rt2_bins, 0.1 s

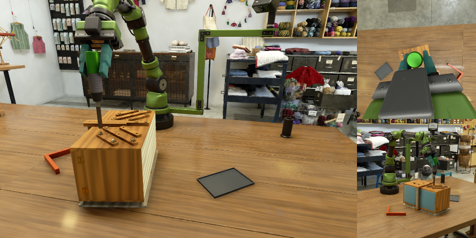R 556 23 340, 57 10 -82, 16 -99 -1, 35. Camera 1021 324 400, -93 -19 -33, -21 98 1

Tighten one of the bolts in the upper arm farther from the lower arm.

0 128 128 126 128 128 128 186
